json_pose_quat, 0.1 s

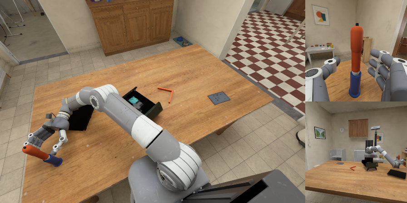R 411 524 146, -87 49 0, 49 87 0, 83, tips 0 -58 176, 30 48 178, 0 48 178, -30 48 178. Base. Camera 8 125 776, 56 -26 -79, -42 -91 0
{"arm": {"position": [0.411, 0.524, 0.146], "rotation": [0.685, -0.179, -0.683, -0.179], "gripper": 0.083, "thumb": [0.000, -0.058, 0.176], "index": [0.030, 0.048, 0.178], "middle": [0.000, 0.048, 0.178], "ring": [-0.030, 0.048, 0.178]}, "base": [0.000, 0.000, 0.000]}

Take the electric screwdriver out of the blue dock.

{"arm": {"position": [0.407, 0.528, 0.145], "rotation": [0.685, -0.178, -0.683, -0.181], "gripper": 0.080, "middle": [0.000, 0.046, 0.178], "ring": [-0.030, 0.045, 0.178]}}
